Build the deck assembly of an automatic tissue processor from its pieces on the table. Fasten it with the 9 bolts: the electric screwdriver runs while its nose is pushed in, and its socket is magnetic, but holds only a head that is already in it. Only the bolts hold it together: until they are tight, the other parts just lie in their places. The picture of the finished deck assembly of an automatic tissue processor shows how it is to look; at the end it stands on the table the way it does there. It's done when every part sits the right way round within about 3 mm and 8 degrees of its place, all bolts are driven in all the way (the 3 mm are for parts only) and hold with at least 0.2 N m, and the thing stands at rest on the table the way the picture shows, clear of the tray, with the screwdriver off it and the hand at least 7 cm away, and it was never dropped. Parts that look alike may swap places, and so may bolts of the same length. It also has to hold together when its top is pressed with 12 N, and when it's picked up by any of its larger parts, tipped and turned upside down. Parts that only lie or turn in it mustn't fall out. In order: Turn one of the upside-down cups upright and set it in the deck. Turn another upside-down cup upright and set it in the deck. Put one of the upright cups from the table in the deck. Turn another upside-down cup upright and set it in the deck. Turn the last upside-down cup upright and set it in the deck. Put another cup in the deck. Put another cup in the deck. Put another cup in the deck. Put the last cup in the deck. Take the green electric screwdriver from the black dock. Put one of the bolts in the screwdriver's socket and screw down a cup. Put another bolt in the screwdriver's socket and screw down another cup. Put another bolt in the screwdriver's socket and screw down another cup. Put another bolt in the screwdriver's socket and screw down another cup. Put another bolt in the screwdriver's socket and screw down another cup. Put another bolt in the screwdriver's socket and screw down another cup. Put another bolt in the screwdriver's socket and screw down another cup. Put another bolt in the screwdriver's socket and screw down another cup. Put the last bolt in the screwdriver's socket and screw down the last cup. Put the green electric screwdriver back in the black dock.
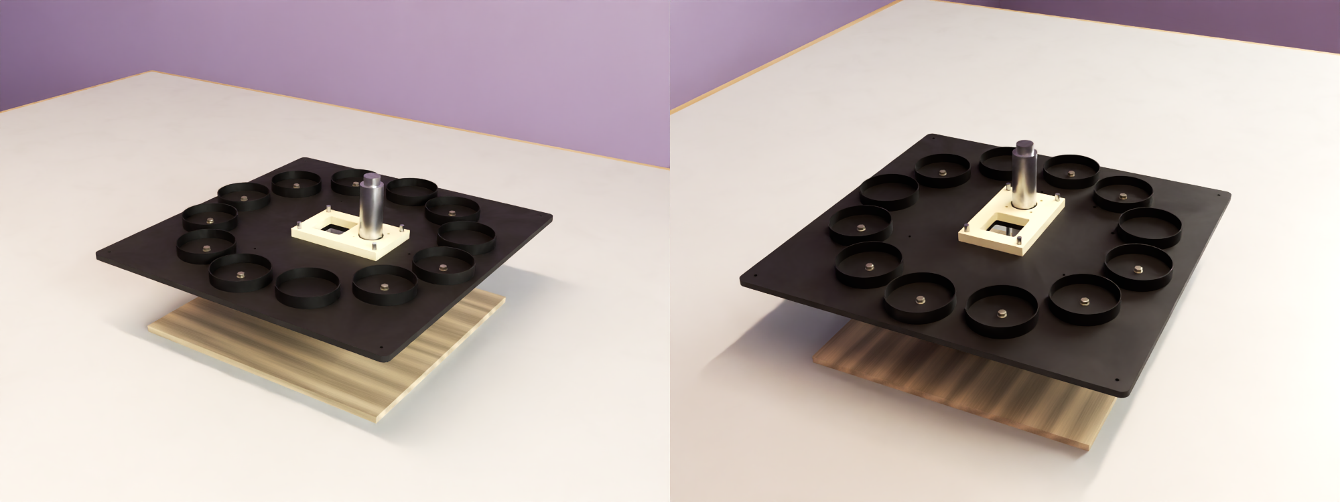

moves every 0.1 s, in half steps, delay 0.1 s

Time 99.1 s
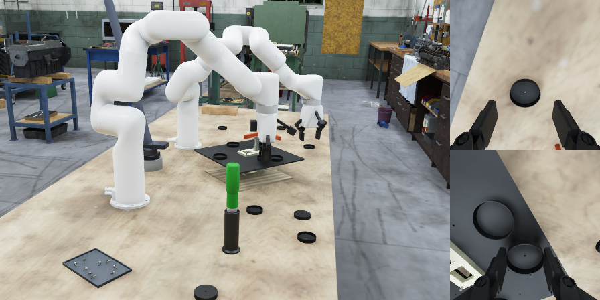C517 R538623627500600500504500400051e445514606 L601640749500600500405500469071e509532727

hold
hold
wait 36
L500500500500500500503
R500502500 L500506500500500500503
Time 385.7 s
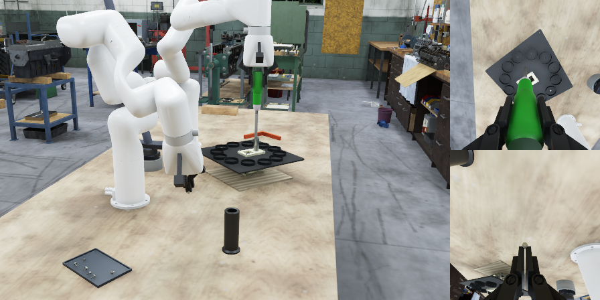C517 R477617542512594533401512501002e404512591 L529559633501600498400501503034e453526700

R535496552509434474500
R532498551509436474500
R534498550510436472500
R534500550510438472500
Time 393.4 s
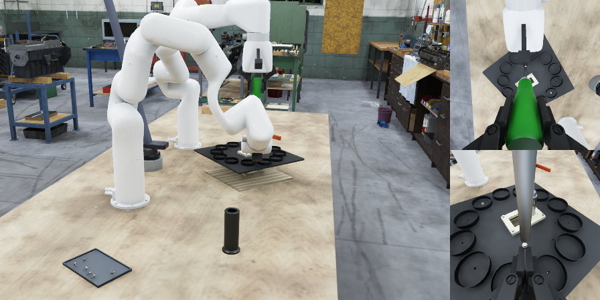C517 R529619629500551586600500499002e453515591 L528565633501600498400501504034e450527700

R500498500 L498508501
hold
hold
hold
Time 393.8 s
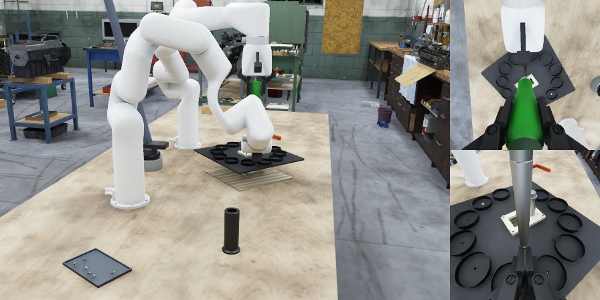C517 R529619629500551586600500499002e452514591 L528567634501600498400501503034e448527700

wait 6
L503500501
L503502501
L501504502
hold
L499500498
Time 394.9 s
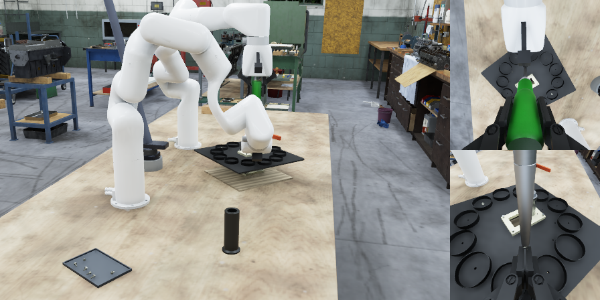C517 R529619629500551586600500499002e452514591 L528567634501600498400501503034e448528700

L500500500
L500502500
L500502500
L500502500
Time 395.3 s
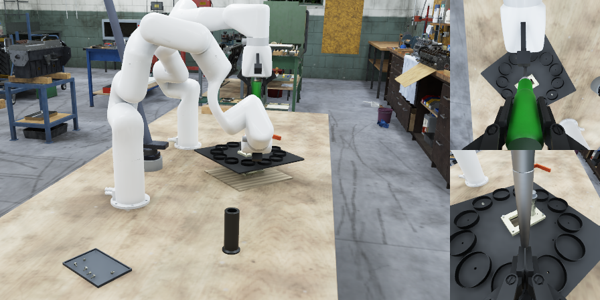C517 R528619629500551586600500499002e452514591 L528568634501600498400501503034e448528700

hold
L500502500
L500502500
hold
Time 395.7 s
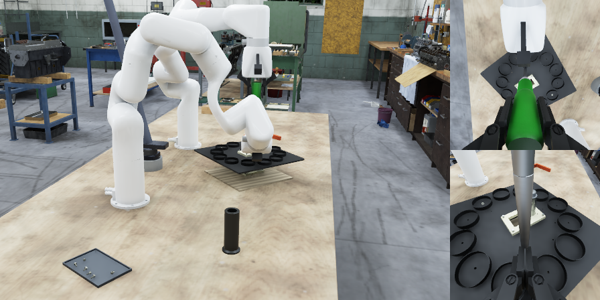C517 R528619629500551586600500499002e452514591 L528568634501600498400501503034e448528700

hold
hold
hold
hold
hold
L500502500
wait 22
R499500498502500499514
R499500498502500499505
R500498500500500500500
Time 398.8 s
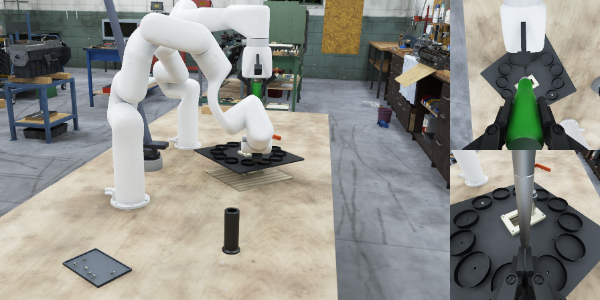C517 R529619629501551586600500499005e453515591 L528569634501600498400501503034e448528700

hold
R499498496 L500490500
R498494482 L501484502
R494486462 L495478506
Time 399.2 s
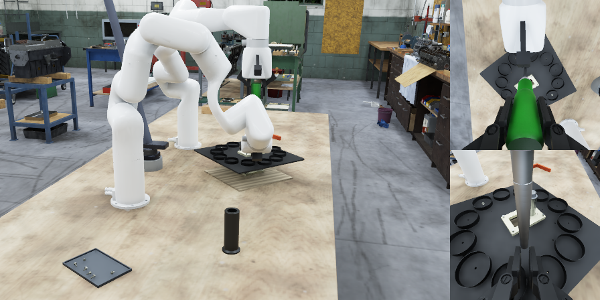C517 R528619628500551586600500499011e452514590 L528568634501600498400501504034e448527700

R480482437499502504500 L483482514
R462486418497506511500 L465488521
R449490405493512519500 L451496532
R438496402489518531500 L441500539e437494534
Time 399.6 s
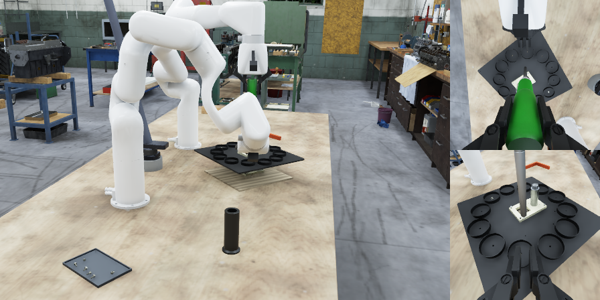C517 R523616615501552585600505496011e448513587 L523566637501600498400501503034e445526703

R441498403486528542500 L433508542
R439502406482536552500 L429510541
R442504413481540554500 L431512542
R444504415479542555500 L435514541
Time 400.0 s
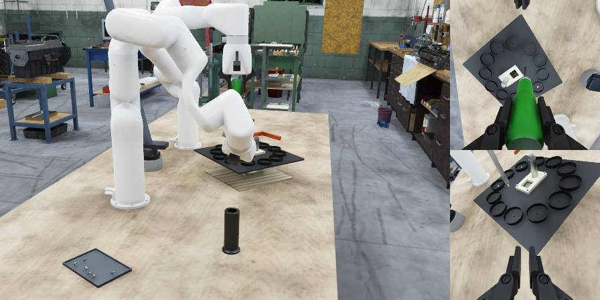C517 R509616594501562578588536470011e434510580 L508568646501600498400501503034e427526713

R447502416479544555500 L440516535
R447500418479548553500 L447518531
R446500420480550550500 L460522525
R445500417479552548503 L469524522
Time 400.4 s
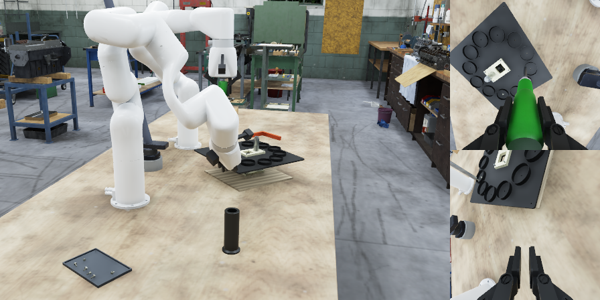C517 R498616577501573569555557439011e422510578 L497572653501600498400501503034e416530719

R443500417479552546500 L481524514
R443500417478554544500 L488520508
R442500415480558544500 L495518504
R443502417480558542496 L498510501
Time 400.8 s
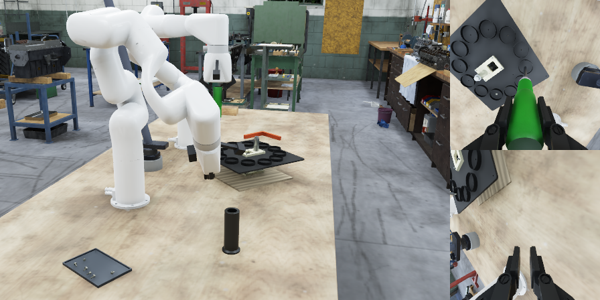C517 R488616562502581559514558420014e414510579 L494576655501600498400501503034e413532721

R445506417481558539500 L500504500
R446506414480560538500
R449508415480562536506
R451508417478564532500
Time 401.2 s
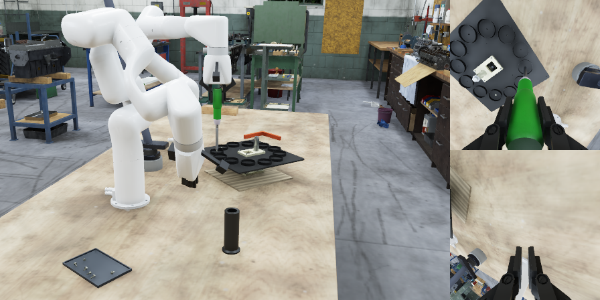C517 R477617545502588548465545418010e410511582 L494577655501600498400501503034e412533721

R452510419478562530500
R449512415479564527500
R446516414479566525500
R447518418480566523500
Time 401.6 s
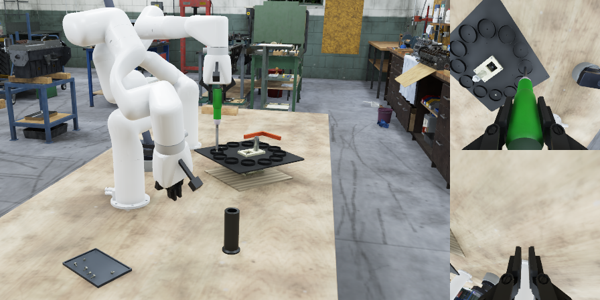C517 R465620526502595532420521443010e412510585 L494577655501600498400501503034e412533721

R448522420479568521500
R450526419478568517500
R447534418479568515500
R447540416481566512500
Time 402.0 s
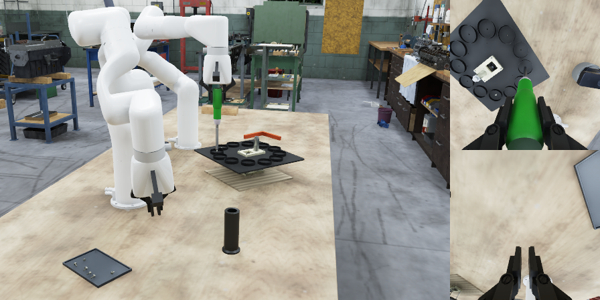C517 R454625510502598519401505485010e417510582 L494577655501600498400501503034e412533721

R443546411482562510500
R447548410483552507500
R449550417487540504500
R453548429490526501500
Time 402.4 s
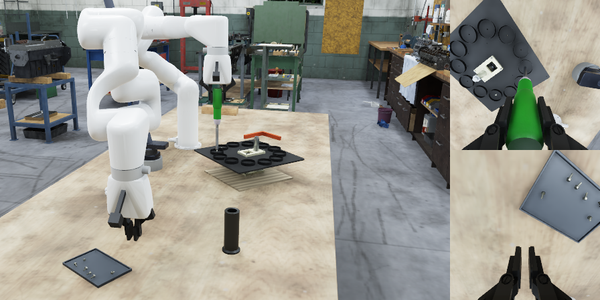C517 R443634492501600508403500522010e430511571 L494577655501600498400501503034e412533721

R460542445494514500500
R472536458496506501500
R485532478
R495526491
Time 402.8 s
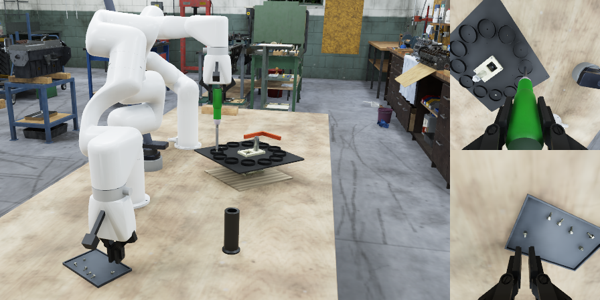C517 R437642484501600506404500529010e439515561 L494577655501600498400501503034e412533721

hold
R500504500498500501500
hold
hold
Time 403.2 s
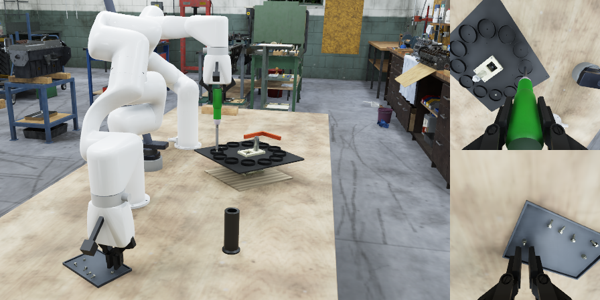C517 R436644484501600505404500529010e440515560 L494577655501600498400501503034e412533721

hold
hold
hold
hold
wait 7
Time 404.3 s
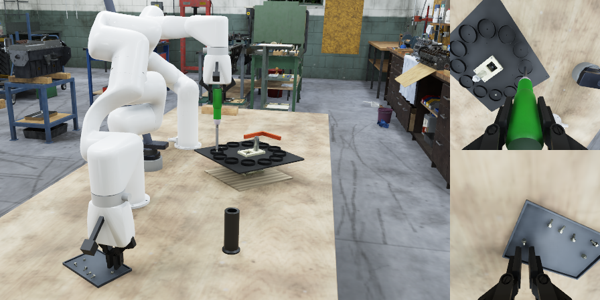C517 R437644484501600505404500529010e440515561 L494577655501600498400501503034e412533721

hold
hold
hold
hold
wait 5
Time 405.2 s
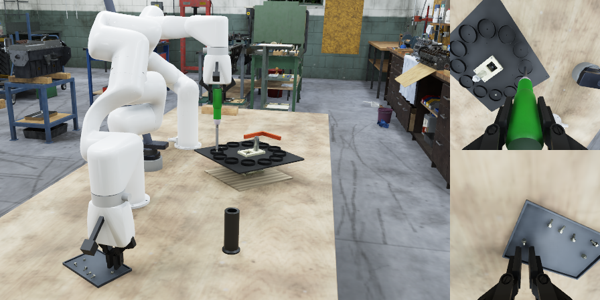C517 R437644484501600505404500529010e440515561 L494577655501600498400501503034e412533721

hold
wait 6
L498500501
L498502501
L498506501
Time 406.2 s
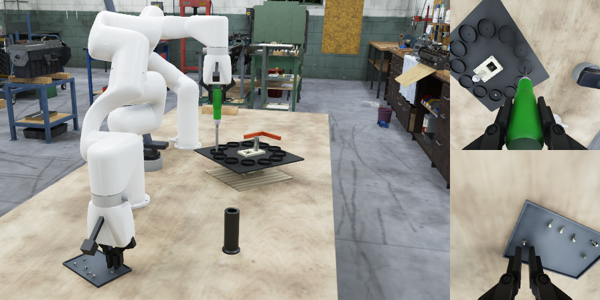C517 R437644484501600505404500529010e440515561 L494578655501600498400501503034e412533721

hold
L500504500
hold
hold
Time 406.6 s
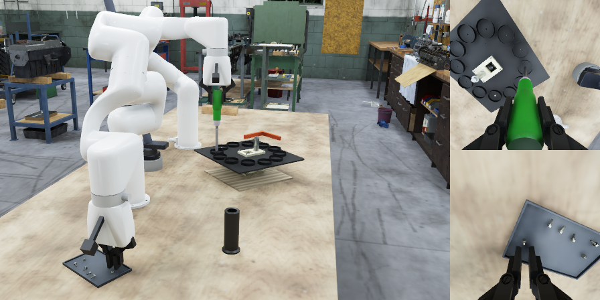C517 R436644484501600505404500529010e440515561 L494579655501600498400501503034e412533721

L500502500
hold
hold
L501500502
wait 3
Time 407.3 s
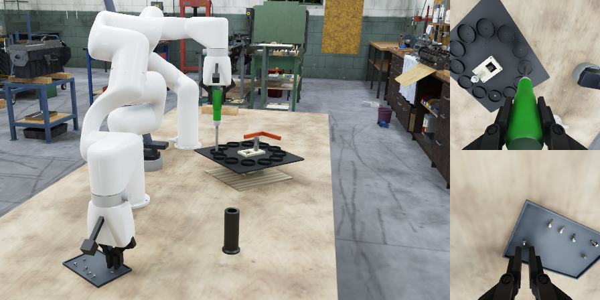C517 R437644484501600505404500529010e440515561 L494579655501600498400501503034e412533721

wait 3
L500498500
hold
hold
L500500500
hold
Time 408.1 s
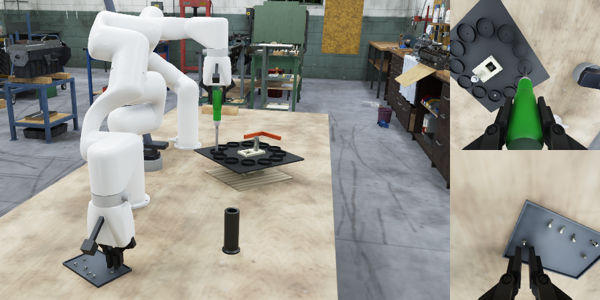C517 R436644484501600505404500529010e440515561 L494579655501600498400501503034e412533721

hold
hold
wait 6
L499500498
hold
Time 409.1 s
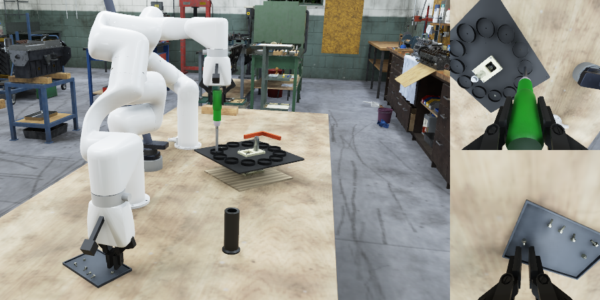C517 R436644484501600505404500529010e440515561 L494579655501600498400501503034e412533721

L500502500
hold
hold
L498500501
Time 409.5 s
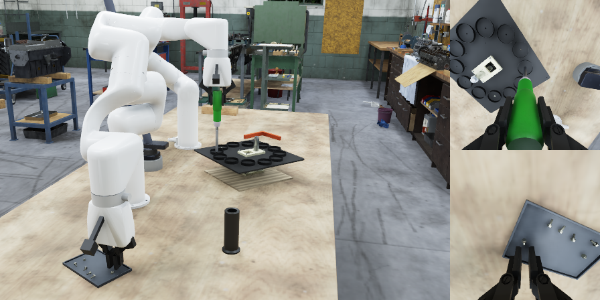C517 R436644484501600505404500529010e440515561 L494580655501600498400501503034e412533721

hold
L500502500
hold
L500502500
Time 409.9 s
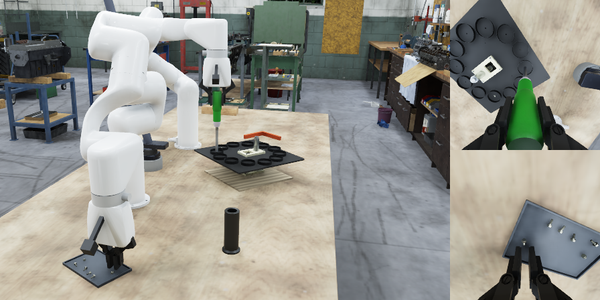C517 R436644484501600505404500529010e440515561 L494580655501600498400501503034e411533721

hold
hold
hold
hold
hold
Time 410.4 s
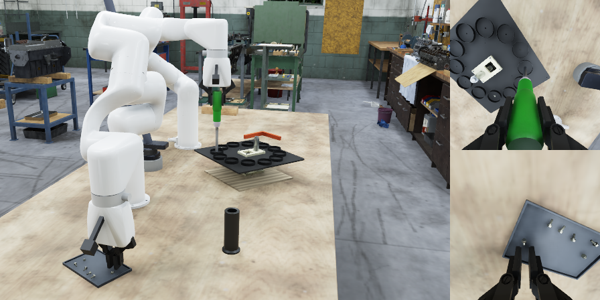C517 R436644484501600505404500529010e440515561 L494580655501600498400501503034e411534721

Le504494505
hold
hold
L500504500
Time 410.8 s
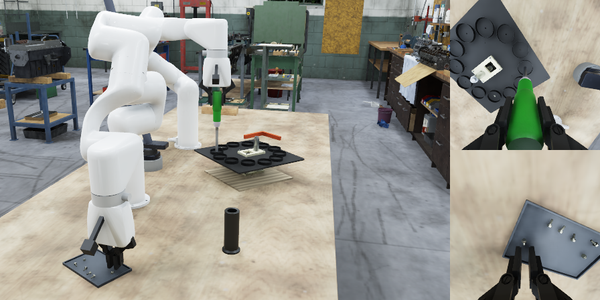C517 R436644484501600505404500529010e440515561 L494580655501600498400501503034e412533722

L500506500
L500508500
hold
L498506501
L498506501
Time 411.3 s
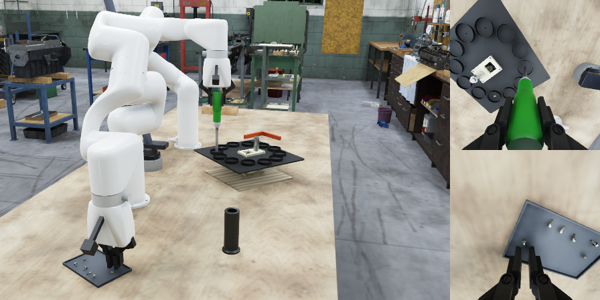C517 R436644484501600505404500529010e440515561 L494580655501600498400501503034e412533722

L498508501
L498508501
hold
hold
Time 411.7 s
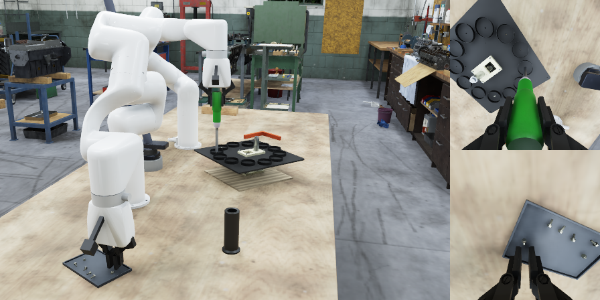C517 R436644484501600505404500529010e440515561 L494581655501600498400502503034e411533722

hold
hold
hold
hold
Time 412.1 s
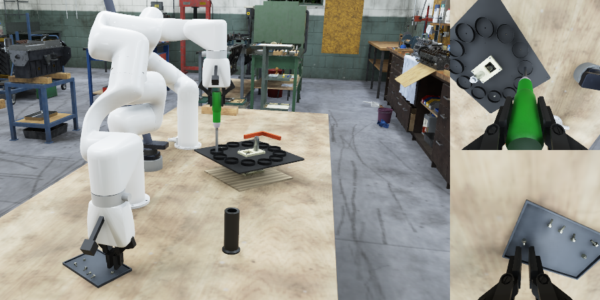C517 R436644484501600505404500529010e440515561 L494581655502600498400502503034e411533722

L499508503
hold
hold
hold
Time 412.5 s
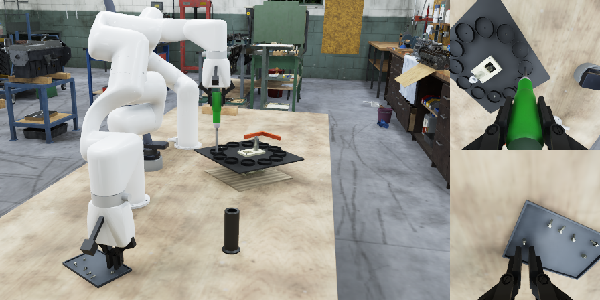C517 R436644484501600505404500529010e440515561 L494581656502600498400502503034e411533722

L500508500
hold
hold
hold
